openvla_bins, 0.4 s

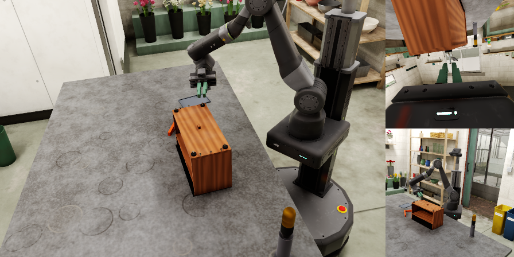R 36 -138 1281, -8 73 -68, 98 -6 -18, 10. Base. Camera 867, -8 -81 -59

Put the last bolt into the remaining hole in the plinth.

123 101 162 193 136 109 23 128 128 128
